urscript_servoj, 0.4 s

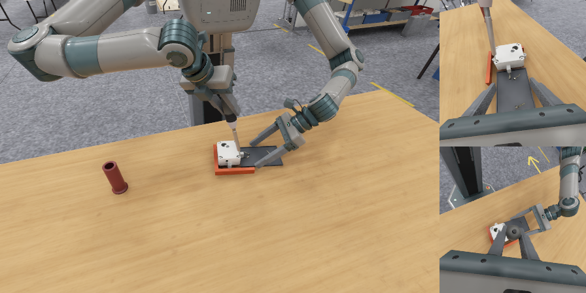R joints 64 47 -68 117 -81 75 105, 481 -108 211, -19 52 -83, 68 68 27, 32. L joints 39 30 -63 96 84 -63 122, 497 -9 19, -18 -68 -71, -97 25 0, 96. Torso joints 754. Base. Camera 994 -313 589, -69 23 -69, 32 95 0
servoj([1.1135, 0.8257, -1.1911, 2.0454, -1.4187, 1.3174, 1.8257]) # right
rq_move(191) # right
servoj([0.6879, 0.5242, -1.0987, 1.6794, 1.4728, -1.1061, 2.1283]) # left
rq_move(64) # left
set_torso([0.754])
set_base([0.000, 0.000, 0.0000])

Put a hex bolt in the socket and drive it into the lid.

servoj([1.0971, 0.8378, -1.1884, 2.0376, -1.4127, 1.3072, 1.7988]) # right
rq_move(210) # right
servoj([0.6782, 0.5120, -1.0965, 1.6761, 1.4818, -1.0911, 2.1178]) # left
rq_move(84) # left
set_base([0.000, 0.000, 0.0003])
